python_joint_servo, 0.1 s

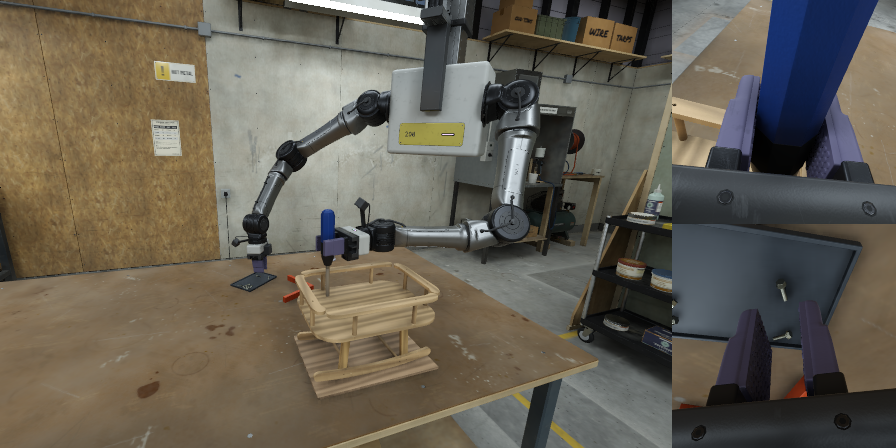R joints 20 62 -65 72 76 -45 -106, 340 -529 43, -2 6 -100, -92 -39 0, 22. L joints 26 8 -64 83 -64 -31 -89, 544 -102 273, 88 -48 -1, -48 -88 0, 32. Torso joints 541. Base. Camera 1157 301 519, -83 -50 -25, -52 85 3
right.servo_j([0.350, 1.080, -1.134, 1.251, 1.330, -0.791, -1.853])
right.gripper.move(0.022)
left.servo_j([0.462, 0.135, -1.119, 1.454, -1.111, -0.548, -1.554])
left.gripper.move(0.032)
torso.move(0.541)
base.move(0.000, 0.000, 0.000)

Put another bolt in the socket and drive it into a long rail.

right.servo_j([0.347, 1.065, -1.137, 1.234, 1.326, -0.783, -1.873])
right.gripper.move(0.018)
left.servo_j([0.467, 0.132, -1.112, 1.498, -1.058, -0.595, -1.616])
left.gripper.move(0.020)
